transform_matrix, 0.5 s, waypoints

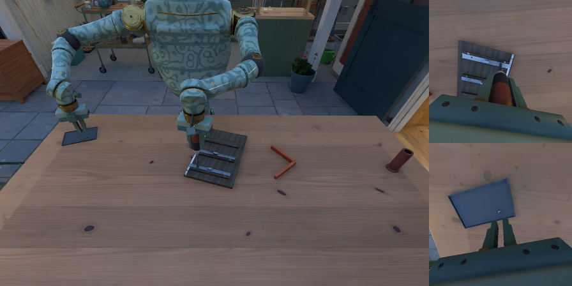R 400 -487 58, 0 0 -100, -30 95 0, 12. L 586 53 155, 1 0 -100, -27 -96 0, 32. Base. Camera 1135 117 690, -72 0 -69, -1 100 1
right matrix: -0.954 -0.301 0.003 0.400 -0.301 0.954 0.003 -0.487 -0.004 0.002 -1.000 0.058; gripper: 0.012
left matrix: 0.962 -0.273 0.005 0.586 -0.273 -0.962 -0.005 0.053 0.006 0.003 -1.000 0.155; gripper: 0.032
base: 0.000 0.000 0.000

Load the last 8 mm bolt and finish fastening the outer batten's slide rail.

right matrix: -0.954 -0.301 0.003 0.401 -0.301 0.954 0.003 -0.487 -0.004 0.002 -1.000 0.058
left matrix: 0.973 -0.232 0.003 0.586 -0.232 -0.973 -0.003 0.053 0.003 0.002 -1.000 0.160; gripper: 0.022
